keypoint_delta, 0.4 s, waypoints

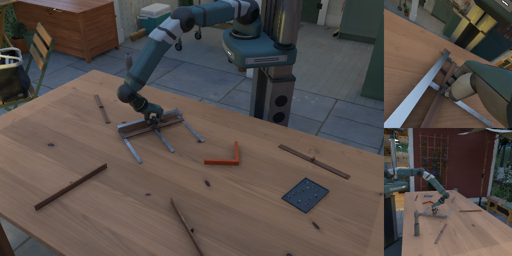R -177 853 1308, -6 99 11, 89 0 46, 0, tips 15 38 124, 17 53 125, 6 44 70. Base. Camera 880, -1 55 83, 100 1 0

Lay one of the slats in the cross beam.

R500496500500500500500500500t500507498i501494497m500500495 B500500500
